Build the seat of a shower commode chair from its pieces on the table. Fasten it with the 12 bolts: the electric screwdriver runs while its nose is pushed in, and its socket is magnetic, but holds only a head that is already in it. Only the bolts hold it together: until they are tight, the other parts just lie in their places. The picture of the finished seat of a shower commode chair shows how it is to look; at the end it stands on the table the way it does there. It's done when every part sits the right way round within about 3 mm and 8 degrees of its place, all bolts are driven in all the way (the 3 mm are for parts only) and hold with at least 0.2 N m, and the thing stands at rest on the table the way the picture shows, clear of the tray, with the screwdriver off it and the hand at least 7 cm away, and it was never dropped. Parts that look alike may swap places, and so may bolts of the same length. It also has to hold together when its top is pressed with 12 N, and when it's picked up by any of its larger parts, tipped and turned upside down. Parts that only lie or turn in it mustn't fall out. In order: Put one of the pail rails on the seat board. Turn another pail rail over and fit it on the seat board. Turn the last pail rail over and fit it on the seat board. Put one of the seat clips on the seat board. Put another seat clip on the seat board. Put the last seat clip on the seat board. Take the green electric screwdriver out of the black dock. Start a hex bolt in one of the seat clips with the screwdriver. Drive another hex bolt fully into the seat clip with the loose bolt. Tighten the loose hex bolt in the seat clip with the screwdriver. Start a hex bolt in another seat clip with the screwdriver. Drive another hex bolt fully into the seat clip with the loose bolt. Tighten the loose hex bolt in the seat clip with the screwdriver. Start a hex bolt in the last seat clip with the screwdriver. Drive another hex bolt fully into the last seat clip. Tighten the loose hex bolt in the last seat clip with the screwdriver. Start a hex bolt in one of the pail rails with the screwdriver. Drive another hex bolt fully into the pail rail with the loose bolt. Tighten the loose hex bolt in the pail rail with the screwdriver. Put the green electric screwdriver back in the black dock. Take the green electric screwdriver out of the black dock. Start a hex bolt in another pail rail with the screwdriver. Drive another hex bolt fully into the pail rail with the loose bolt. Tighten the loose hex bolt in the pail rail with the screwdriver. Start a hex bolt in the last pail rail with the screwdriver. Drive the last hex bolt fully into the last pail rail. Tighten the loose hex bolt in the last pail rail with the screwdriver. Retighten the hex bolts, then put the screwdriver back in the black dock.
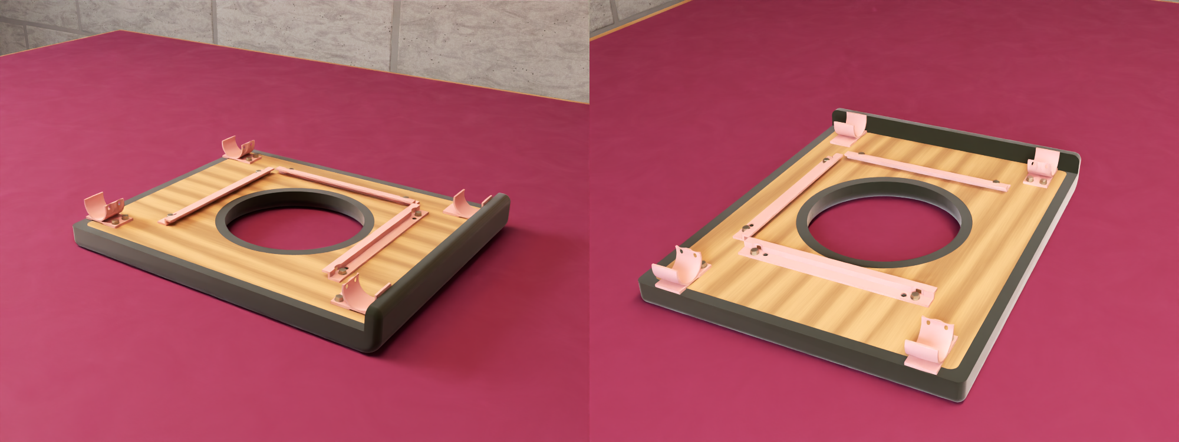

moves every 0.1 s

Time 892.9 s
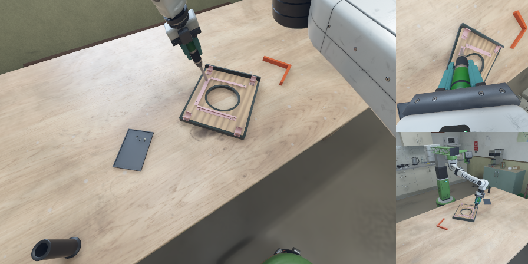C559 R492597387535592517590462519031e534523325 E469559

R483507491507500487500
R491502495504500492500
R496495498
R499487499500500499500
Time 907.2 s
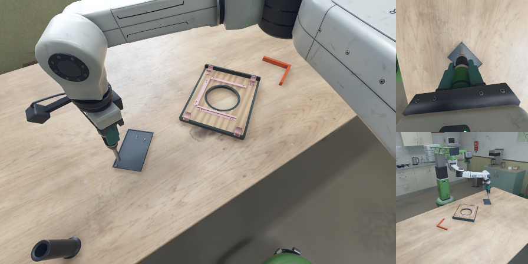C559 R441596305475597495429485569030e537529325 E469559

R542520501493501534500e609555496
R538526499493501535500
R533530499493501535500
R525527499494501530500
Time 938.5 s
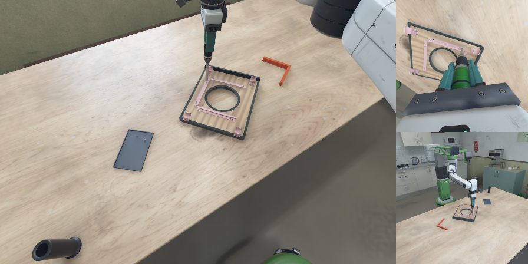C559 R505594393499600500487500599031e555529327 E469559

R500504500
R500504500
R500505500
R500504500
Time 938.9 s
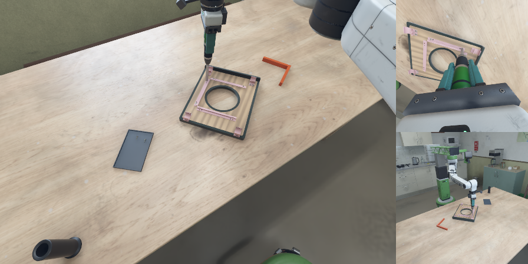C559 R505595393499600500487500599030e555529327 E469559

R500504500
hold
hold
hold
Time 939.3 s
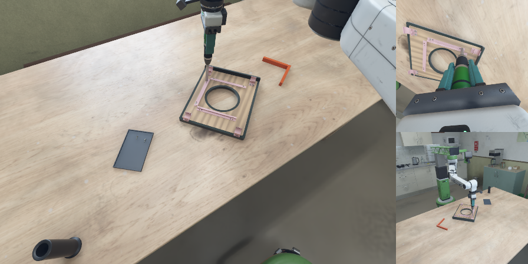C559 R505595393499600500487500599031e554530327 E469559

R500503500
hold
hold
R500503499
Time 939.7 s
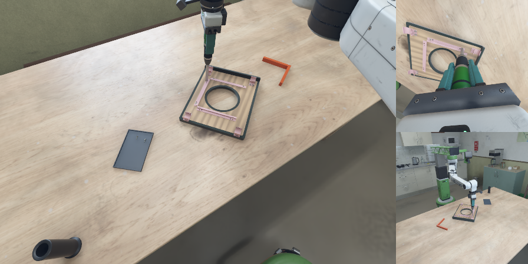C559 R505596393499600499488500599031e554530327 E469559

hold
hold
R500503500
R500504500
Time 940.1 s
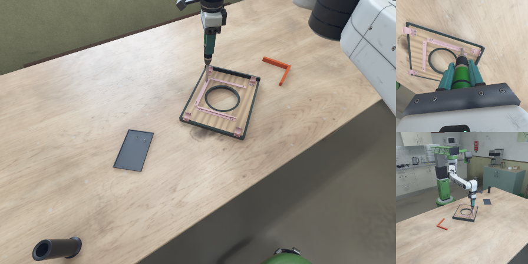C559 R505596393499600500487500599031e555530327 E469559

hold
hold
R500503499
hold
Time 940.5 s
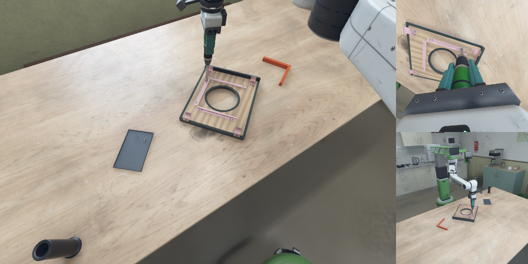C559 R505596393499600500487500599031e555530327 E469559

hold
hold
hold
hold
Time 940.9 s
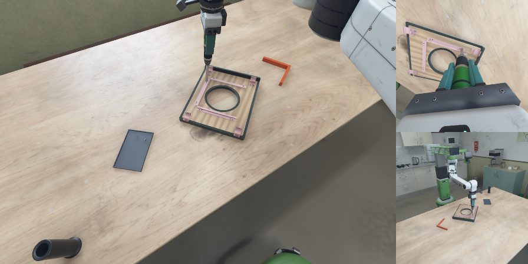C559 R505596393499600500487500599031e555530327 E469559

hold
hold
hold
hold
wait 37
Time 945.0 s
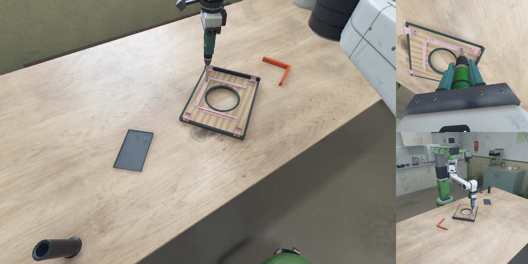C559 R505596393499600500487500599031e555530327 E469559

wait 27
R500502499
R500500499
R497499498501500497500
R491499496503500493500
R484501492506500488500
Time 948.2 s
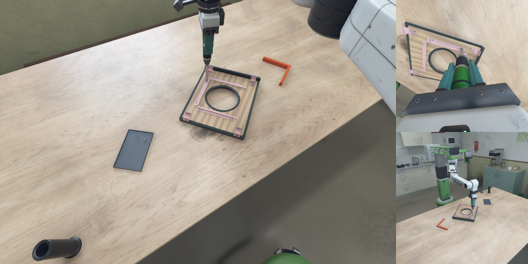C559 R504595392504600502487499599031e553528327 E469559

R478503490508500483500
R474506488509500480500
R474508488509500479500
R478508490508500483500
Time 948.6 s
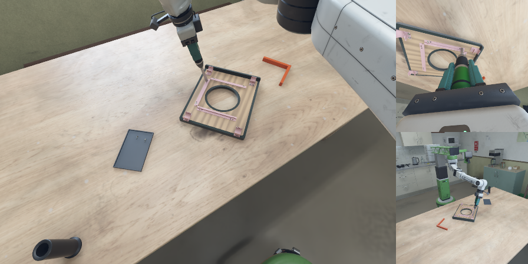C559 R493598388532593515486489598031e535526325 E469559

R485506493506500487500
R491501496504500493500
R496494498502500497500
R499488499
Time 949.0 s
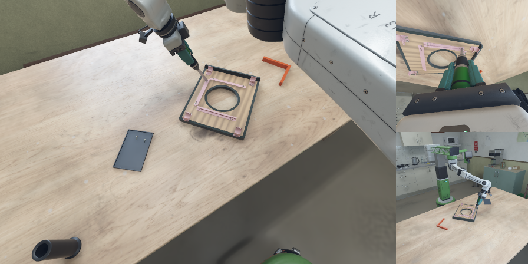C559 R489598386544588520484485598031e526527323 E469559

R500486499
R500486499
R500488499
R498486497498498499500
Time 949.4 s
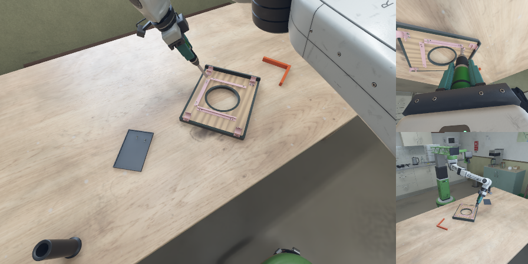C559 R489593385544587520484485598031e527523323 E469559

R494481493496494500500
R487481485493488501500
R480488476489482501500
R473493470486476502500
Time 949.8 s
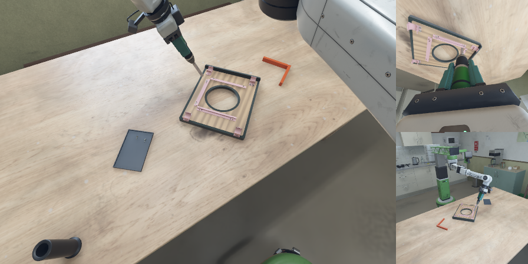C559 R484587379540590518468495595031e528519324 E469559

R470494468485472502500
R469494467485471503500
R468495467485470504500
R469495467486470504500
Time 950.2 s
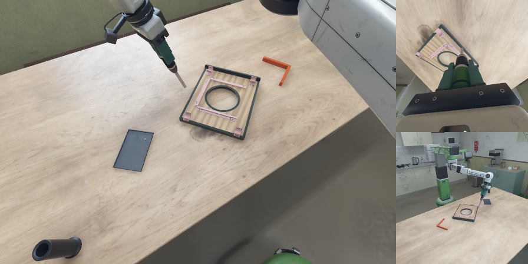C559 R471585366529595513431511572031e528518323 E469559

R469495465488470504500
R469495464489469505500
R471496465489469505500
R471497466490469506500e495508499
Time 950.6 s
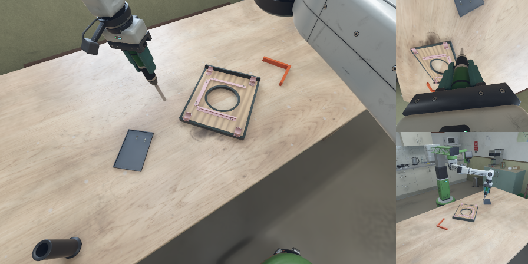C559 R458584351518598507406515532031e526518323 E469559

R469498466492469507500
R469498467493469507500
R470498468494470506500
R475503473495474506500
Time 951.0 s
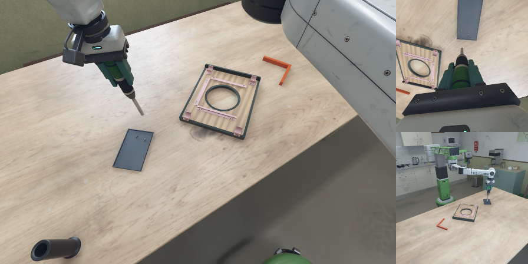C559 R445582337506600501401506485031e523520322 E469559

R482508479496481505500
R489516487498488503500
R495523494
R500522499
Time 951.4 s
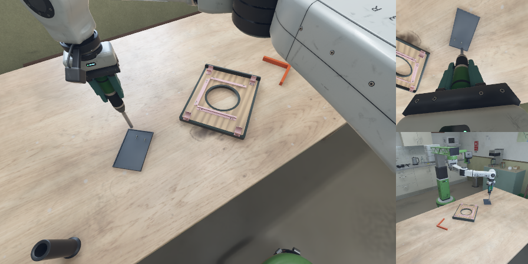C559 R439589330501600498406500466031e520525321 E469559

R501515500500500500500
R500507500
hold
hold
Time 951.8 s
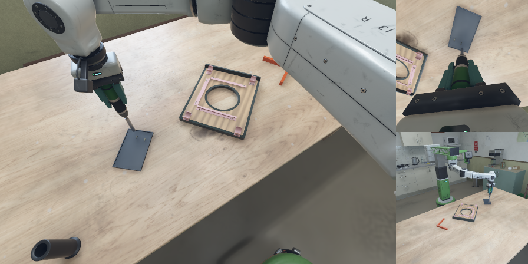C559 R439594330501600498406500466031e520528321 E469559

hold
hold
hold
hold
R500499500
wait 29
R502501498
R503503495
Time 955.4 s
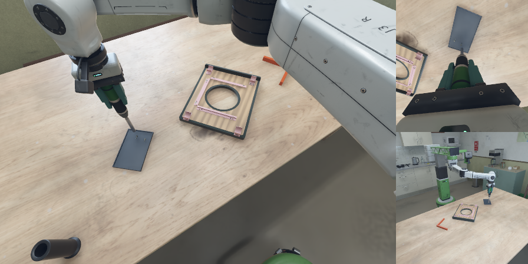C559 R439595330501600498406500466031e520528321 E469559

R504505493
R504507493
R503507496
R501505498
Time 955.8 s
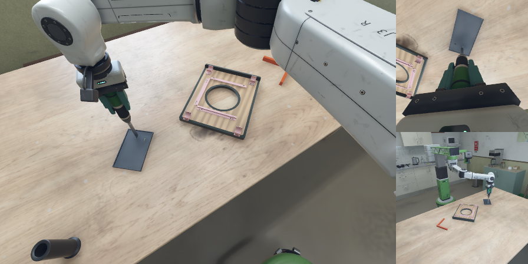C559 R441598328501600498406500466031e522530322 E469559

hold
R500500498500501501500
R499499496500505501500
R498499493500509500500
